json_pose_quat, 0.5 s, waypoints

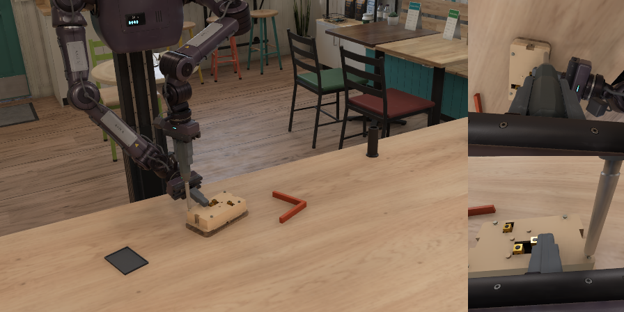R 483 23 827, 89 33 -32, 34 -94 0, 0. L 485 -28 989, 1 1 -100, -91 -41 -1, 31. Base. Camera 1922 -486 1662, -84 36 -41, 42 91 -5
{"right": {"position": [0.483, 0.023, 0.827], "rotation": [0.103, -0.801, -0.141, -0.573], "gripper": 0.000}, "left": {"position": [0.485, -0.028, 0.989], "rotation": [0.005, -0.841, 0.541, -0.002], "gripper": 0.031}, "base": [0.000, 0.000, 0.000]}

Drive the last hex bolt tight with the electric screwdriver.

{"right": {"position": [0.482, 0.022, 0.819], "rotation": [0.101, -0.806, -0.144, -0.565]}, "left": {"position": [0.486, -0.027, 0.982], "rotation": [-0.007, -0.841, 0.540, -0.003], "gripper": 0.000}}
